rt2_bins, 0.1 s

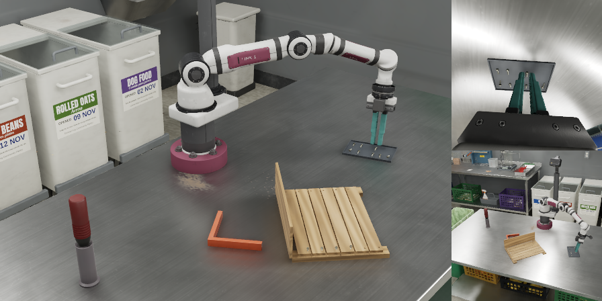R 369 398 30, 6 -20 -98, 96 28 0, 10. Camera 1293 -1259 952, -61 65 -45, 74 67 -3

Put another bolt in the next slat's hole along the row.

0 128 127 125 128 128 128 223
